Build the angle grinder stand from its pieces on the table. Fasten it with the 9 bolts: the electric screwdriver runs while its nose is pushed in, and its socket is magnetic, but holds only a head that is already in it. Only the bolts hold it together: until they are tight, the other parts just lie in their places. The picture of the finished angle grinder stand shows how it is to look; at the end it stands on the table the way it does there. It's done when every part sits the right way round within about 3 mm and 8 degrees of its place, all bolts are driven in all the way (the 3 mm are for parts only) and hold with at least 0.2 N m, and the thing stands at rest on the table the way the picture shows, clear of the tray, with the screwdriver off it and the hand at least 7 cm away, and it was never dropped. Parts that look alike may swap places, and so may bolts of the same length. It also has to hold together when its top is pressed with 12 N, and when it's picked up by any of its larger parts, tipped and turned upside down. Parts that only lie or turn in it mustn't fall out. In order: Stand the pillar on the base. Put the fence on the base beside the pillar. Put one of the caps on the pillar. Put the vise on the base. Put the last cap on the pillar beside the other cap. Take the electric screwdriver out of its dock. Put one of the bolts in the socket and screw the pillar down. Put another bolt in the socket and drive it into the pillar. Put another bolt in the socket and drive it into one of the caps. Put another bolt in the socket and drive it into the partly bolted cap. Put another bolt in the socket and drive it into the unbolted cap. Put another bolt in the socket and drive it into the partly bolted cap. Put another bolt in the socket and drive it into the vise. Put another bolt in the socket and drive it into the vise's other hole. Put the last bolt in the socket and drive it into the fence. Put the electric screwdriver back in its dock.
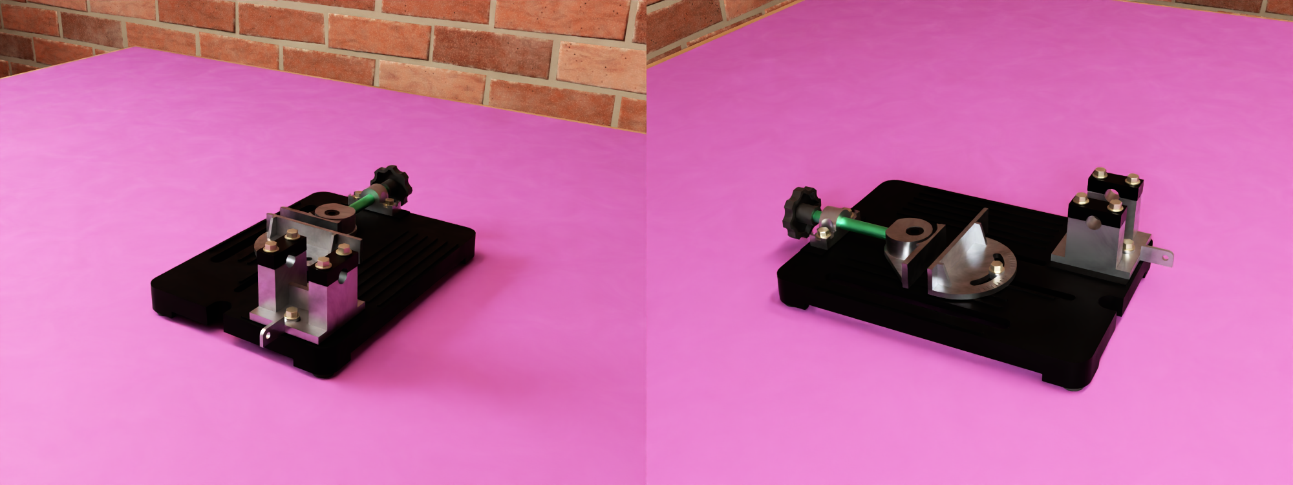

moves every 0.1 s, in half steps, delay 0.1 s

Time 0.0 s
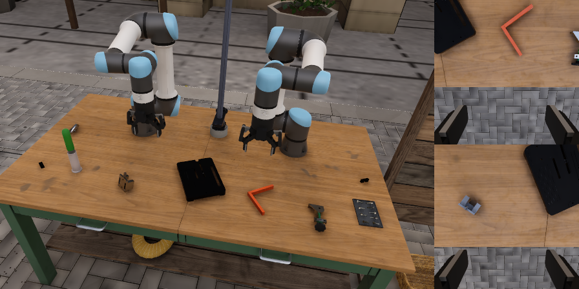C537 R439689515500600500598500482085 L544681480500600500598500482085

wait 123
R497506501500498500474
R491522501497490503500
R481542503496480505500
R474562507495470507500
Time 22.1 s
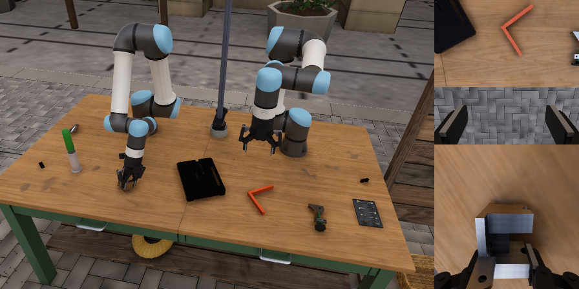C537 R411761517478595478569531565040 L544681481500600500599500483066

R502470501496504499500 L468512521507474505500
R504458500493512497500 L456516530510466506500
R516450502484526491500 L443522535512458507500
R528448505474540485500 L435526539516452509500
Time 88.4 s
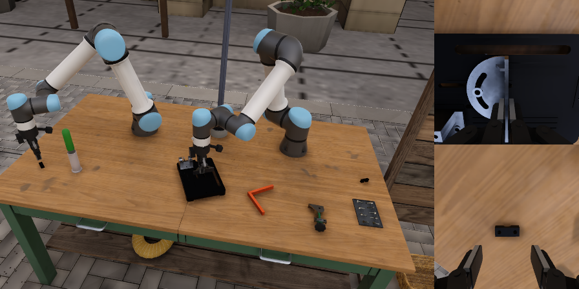C537 R297749553500600500561500420057 L492750534501600500528500404003

L498508499
L498510499499500502500
L497512501
L497512501
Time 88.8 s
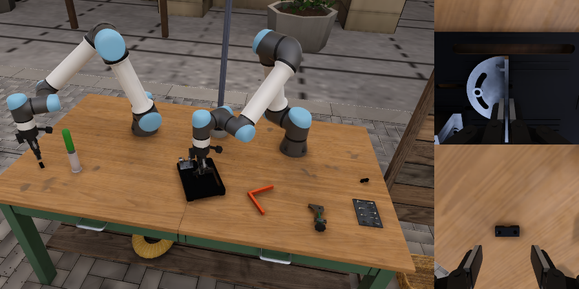C537 R297749554500600500561500420057 L491752534500600500528500404003

L500510500
L500510500
L500510500
L500500500
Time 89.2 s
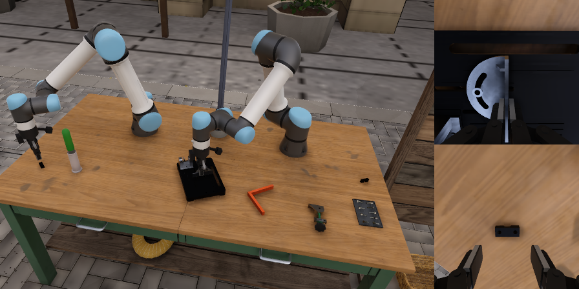C537 R297749554500600500561500420057 L491754534501600500528499404003

hold
hold
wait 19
L498500499
hold
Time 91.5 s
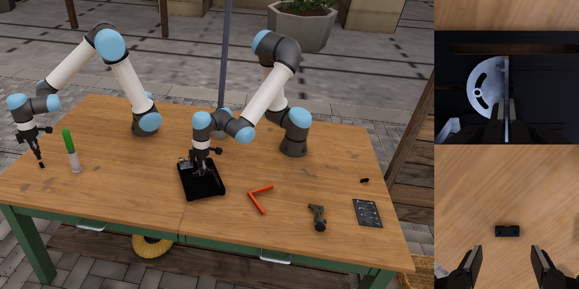C537 R297749554500600500561500420057 L491754534500600499528499404003

L498502499
L497502497
L497502497
hold
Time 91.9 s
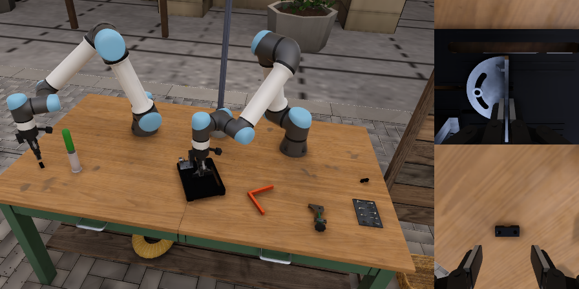C537 R297749554500600500561500420057 L491754534501600500528500404003

L498502499
L498504499
L498506499
hold
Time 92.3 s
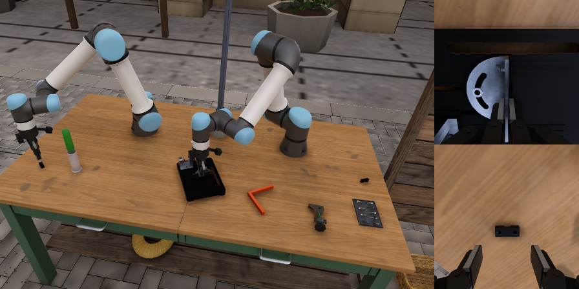C537 R297749554500600500561500420057 L491754534500600500528499404003

hold
hold
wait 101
R500506500
R500514500
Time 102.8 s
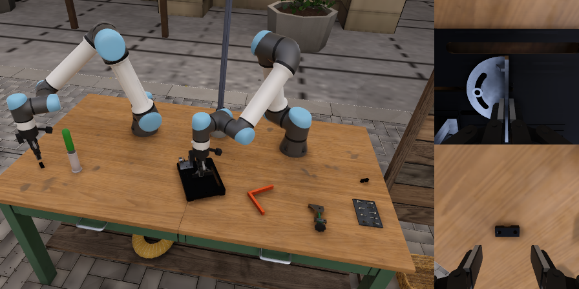C537 R297749554500600500561500420057 L491754534500600499528499404003

R499526502
R499536502500498500500
R500542500
R499538497500498500500
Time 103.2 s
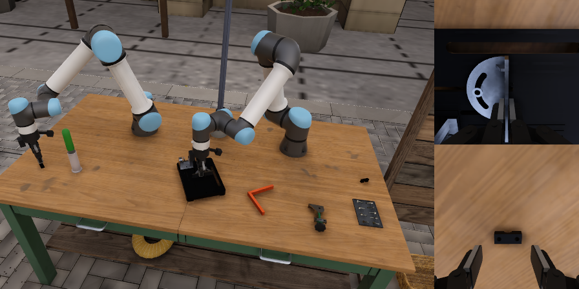C537 R296756554500600500561500421057 L491754534500600499528499404003

R501534498
R500522500
R502514501
R500508500
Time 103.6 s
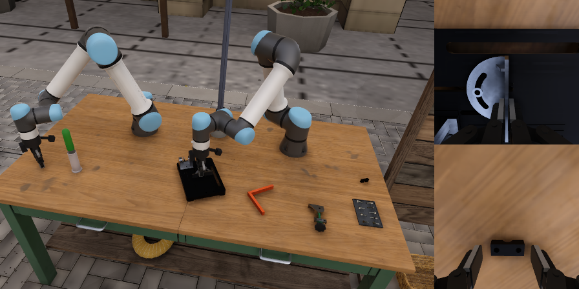C537 R297762554500600500562500421057 L491754534500600499528499404003

R498506499
hold
hold
R500500500500500500460
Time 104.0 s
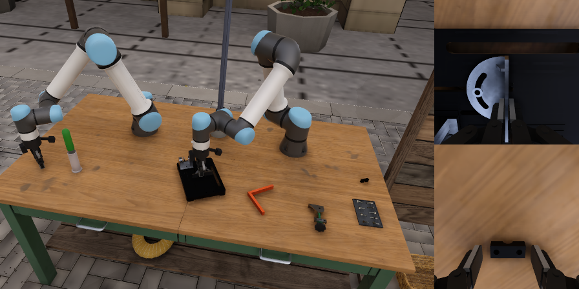C537 R296762553500600500562500421057 L491754534500600499528499404003

R500500500500500500460
R500500500500500500460
R500502500500500500490
R500500500500500500490
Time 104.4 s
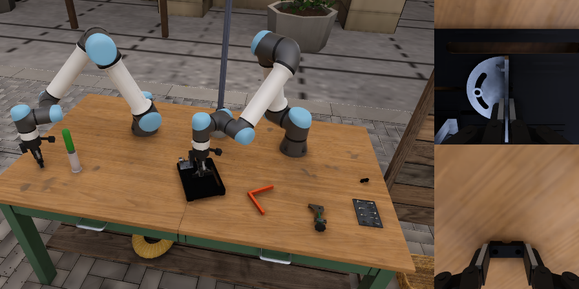C537 R296762553500600500562500421039 L491754533500600499528499404003

R500500500500500500490
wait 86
L498502499502500501514
R500492500 L498502499502500501507
R502482501
R502468501
R505458504500502500500
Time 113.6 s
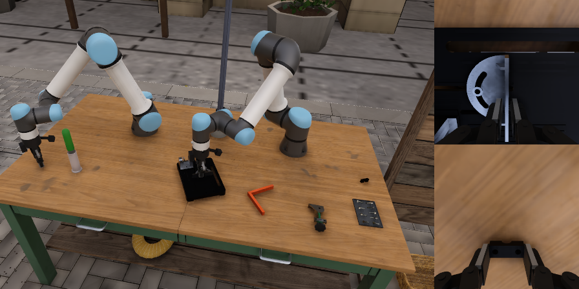C537 R297761554500600500562500421039 L491755533500600500528500404013

R519450523500504500500 L502496501
R538448545500504500500 L501490503
R554456565500504500500 L499480502
R564470577503506499500 L500472500
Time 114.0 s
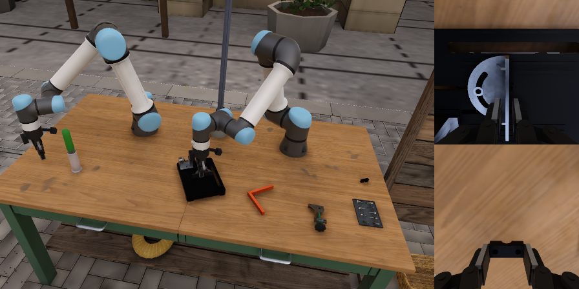C537 R302749560499600499560500420039 L491753534500600500528500404013

R576482574503506499500 L501462498498502499500
R585486562501506498500 L505454498499502497500
R595490547501506498500 L522454489500504496500
R601492534503506499500 L541462478499506493500
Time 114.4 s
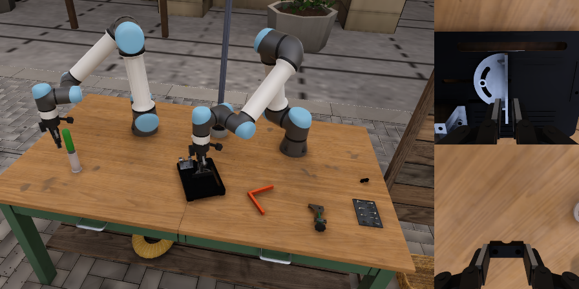C537 R319745575499600499556499417039 L492744533501600499527499404013

R602492524503506499500 L560474468497508490500
R604490516501506498500 L572486464497508490511
R607490508501506498500 L576494461497508490500
R610488505501506498500 L576498461496510490500
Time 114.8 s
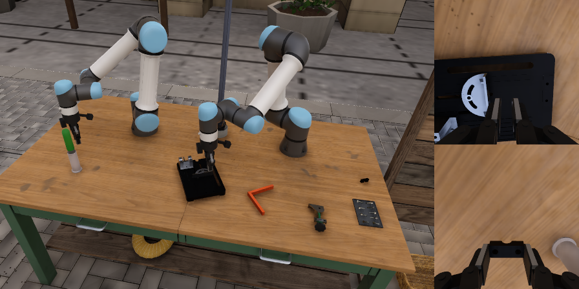C537 R342743579499600499552500415039 L505740526506600497521496402025

R611488504501504496500 L576502461496510488500
R611486502501504498500 L576504461496508488500
R611486502501506498500 L573504463498508488500
R611488504501506498500 L571506462497508490500
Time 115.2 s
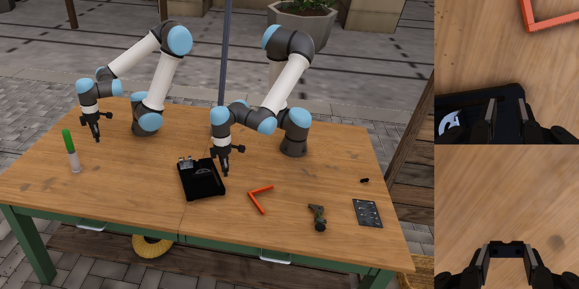C537 R366741580499600500549500413039 L522740518514599494514492401024

R609490503501506496500 L572506460496508490500
R610490499500506496500 L574508461496510488500
R607490496499506497500 L574508461498510488500
R607492496501506498500 L576508461498508488500
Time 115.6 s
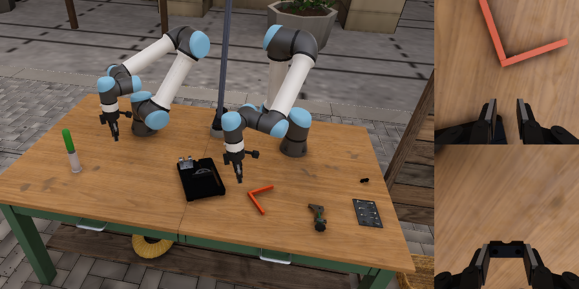C537 R386739580499600500545500411039 L535741510519598492507490401024

R609490492501504498500 L577508464496508488500
R610488488499504497500 L577508464496508488500
R608486483499506497500 L575506463498508488500
R608488479499506497500 L574506461498508488500
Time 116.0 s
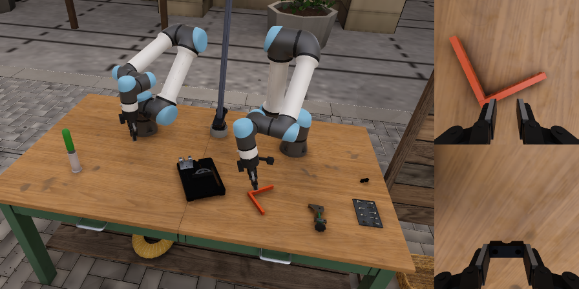C537 R412736578499600499541500409039 L554743501527596489499488401024

R607490476499506497500 L574504461498508488500
R609492475501506496500 L574504461498510488500
R609492470501506496500 L573504463498510488500
R607492465499506497500 L573506463498508488500
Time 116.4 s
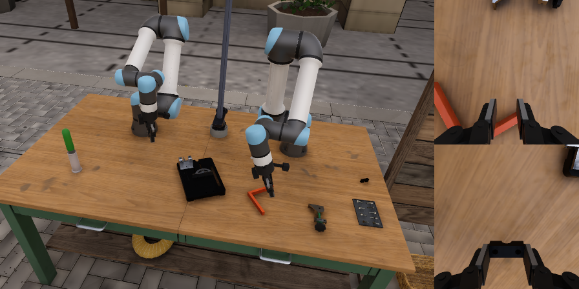C537 R435734572499600500536501407039 L570744492533593486491488401024

R604494460 L576504461499506487500
R604494456499504497500 L578504462499508487500
R600498454499506497500 L575506463498508488500
R601506452499506497500 L573508463498508488500
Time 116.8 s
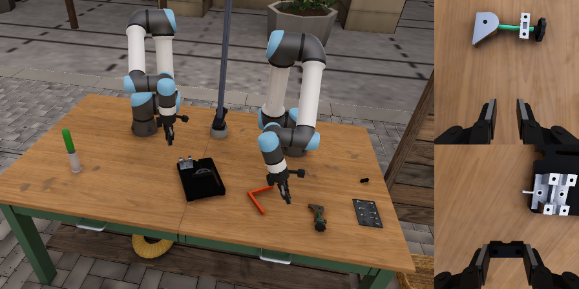C537 R457732564498600500533500406039 L587745484540590483485489402024

R593518456500506496500 L564508465498508488500
R583528460500506496500 L553506470499506491500
R554538474 L539502477499504493500
R526542489499502497500 L529500481498504495500
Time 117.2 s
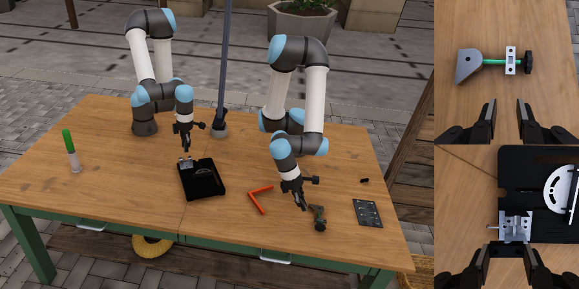C537 R474735556499600500529500404039 L599746478545587481480490403024

R510528497 L514500491
L505500498501500498500
hold
R500502500
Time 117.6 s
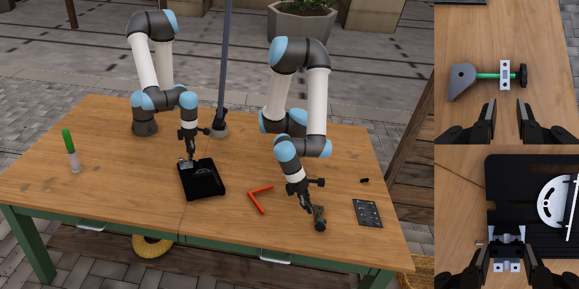C537 R477741554500600500528500404039 L603746475547586480478490403024

hold
L500500500
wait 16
R500502500
R500506500
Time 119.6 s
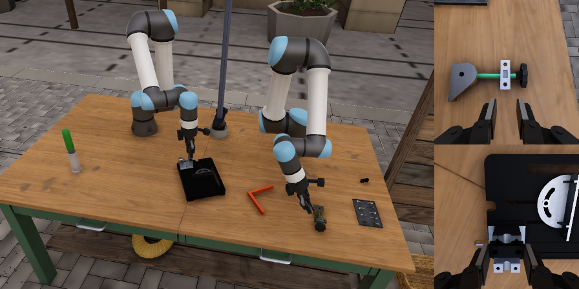C537 R477742554500600500528500404039 L603746475547586480478490403024

R501508498499500502500
R501510498
R500510500
R499512502
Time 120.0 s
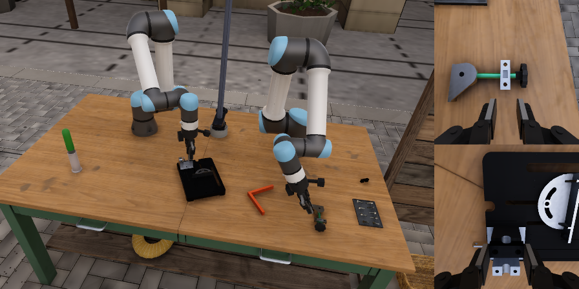C537 R477744554499600499528500404039 L603746475547586480478490403024

R500510500
R500508500
R500504500
R500500500
hold
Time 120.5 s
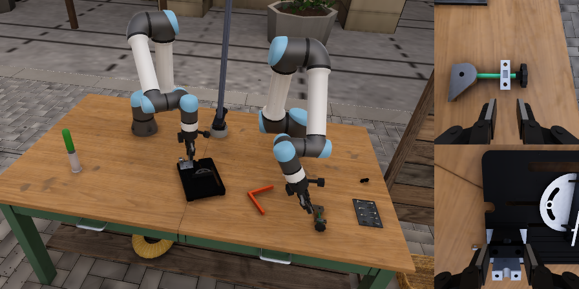C537 R477745554499600499528500404039 L603746475547586480478490403024

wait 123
L502502501
L505510498
L510520497
L517532496
L520538493
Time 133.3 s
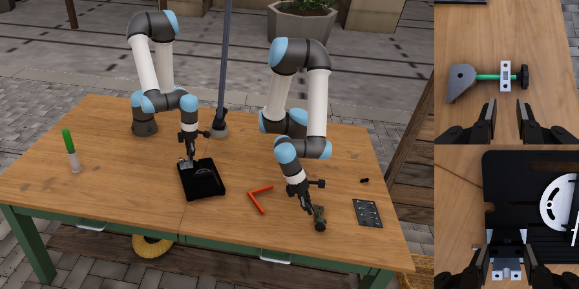C537 R477745554499600499528500404039 L604749475547586480478490403024

R500500500502500501500 L520538493
L516530493
L510520496
L505514498
